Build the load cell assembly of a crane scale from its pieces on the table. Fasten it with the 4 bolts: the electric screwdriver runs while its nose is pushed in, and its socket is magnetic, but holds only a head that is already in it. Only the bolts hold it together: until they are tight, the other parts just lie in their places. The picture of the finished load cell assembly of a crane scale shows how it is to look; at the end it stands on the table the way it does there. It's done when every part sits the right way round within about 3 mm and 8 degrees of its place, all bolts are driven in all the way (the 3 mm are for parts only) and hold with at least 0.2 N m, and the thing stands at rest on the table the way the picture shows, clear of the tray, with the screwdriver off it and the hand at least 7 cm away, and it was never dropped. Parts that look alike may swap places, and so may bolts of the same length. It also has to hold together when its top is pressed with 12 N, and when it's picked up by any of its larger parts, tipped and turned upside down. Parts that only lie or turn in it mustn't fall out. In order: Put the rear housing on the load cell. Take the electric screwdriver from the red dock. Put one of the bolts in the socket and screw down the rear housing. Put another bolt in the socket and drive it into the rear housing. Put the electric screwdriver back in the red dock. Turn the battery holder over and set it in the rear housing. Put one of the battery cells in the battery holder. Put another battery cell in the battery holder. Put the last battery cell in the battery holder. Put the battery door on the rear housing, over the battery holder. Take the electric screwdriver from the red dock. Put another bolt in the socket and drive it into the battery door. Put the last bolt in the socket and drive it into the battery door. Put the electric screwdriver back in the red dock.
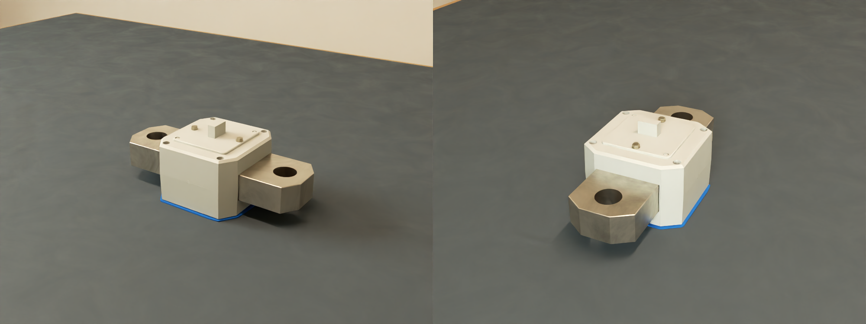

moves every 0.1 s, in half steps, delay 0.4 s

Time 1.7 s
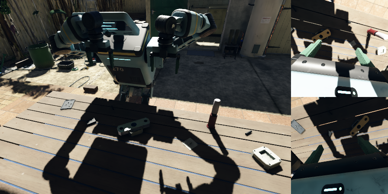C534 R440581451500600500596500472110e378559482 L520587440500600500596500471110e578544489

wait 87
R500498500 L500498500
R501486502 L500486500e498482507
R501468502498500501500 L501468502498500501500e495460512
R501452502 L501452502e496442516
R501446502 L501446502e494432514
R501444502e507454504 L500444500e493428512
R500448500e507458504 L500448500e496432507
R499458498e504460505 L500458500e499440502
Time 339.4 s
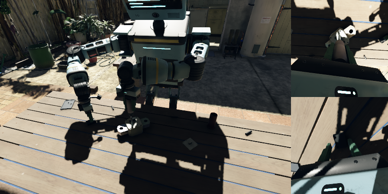C534 R406666446500600500554500416052e381585515 L475628421500600500410500544033e551576428

L607502509
L607502509
L606502507
L608500506
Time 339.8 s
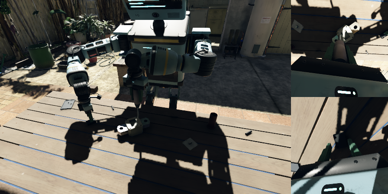C534 R406666447500600500554500416052e381585515 L487616422500600500410500544033e564571424

L608498506
L609498508
L605500511e605500532
L605500511
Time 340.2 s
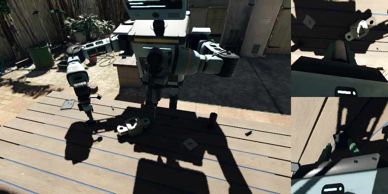C534 R406666447500600500554500416052e381585515 L510617424500600500410500544033e587572422

L606500507
L608502506
L607498504500500500500
L606498507
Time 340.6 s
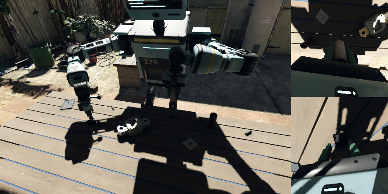C534 R406666447500600500554500416052e381585515 L534617425500600500410500544033e610573427

L607500510
L607500510
L607498509
L590498509
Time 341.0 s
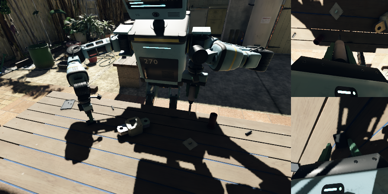C534 R406666447500600500554500416052e381585515 L560616427499600500410500544033e637574444

L571498507
L540498503
L515498502
hold
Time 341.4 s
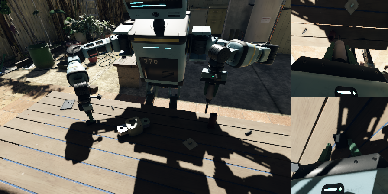C534 R406666447500600500554500416052e381585515 L580617428499600500410500544033e650574459

hold
hold
hold
hold
